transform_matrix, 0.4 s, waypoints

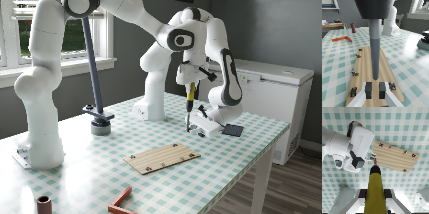R 438 109 294, 0 0 -100, 0 -100 0, 29. L 443 123 98, -41 -87 -26, -91 42 0, 12. Camera 1085 -1031 635, -55 78 -31, 81 59 5
right matrix: 1.000 0.000 0.000 0.438 0.000 -1.000 -0.004 0.109 0.000 0.004 -1.000 0.294; gripper: 0.029
left matrix: -0.115 -0.906 -0.408 0.443 -0.238 0.424 -0.874 0.123 0.964 -0.003 -0.264 0.098; gripper: 0.012

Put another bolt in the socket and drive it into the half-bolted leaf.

right matrix: 0.996 0.091 0.002 0.433 0.091 -0.996 -0.002 0.077 0.002 0.003 -1.000 0.297; gripper: 0.000
left matrix: -0.179 -0.889 -0.422 0.448 -0.315 0.458 -0.831 0.129 0.932 -0.016 -0.362 0.085
